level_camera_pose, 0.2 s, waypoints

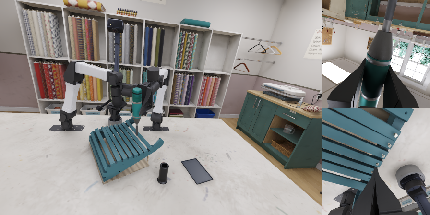R -239 418 773, 4 99 11, -95 0 32, 0. L -80 258 562, -34 21 -91, 94 3 -35, 37. Camera 556, 4 37 93, 99 -11 0
R440604443504599511405500532000 L480565390466521409594503465037

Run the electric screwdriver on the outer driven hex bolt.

R439604442504599511411498545000 L480565390466521409594503465027
